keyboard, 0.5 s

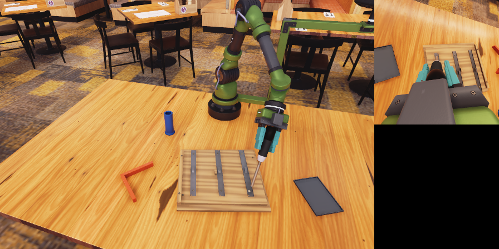R 246 558 601, -27 75 -61, -95 -31 4, 39. Camera 720, -1 60 80, 100 2 0

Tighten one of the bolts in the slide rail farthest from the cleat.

> a28 r16 s42 i15 l10 x10
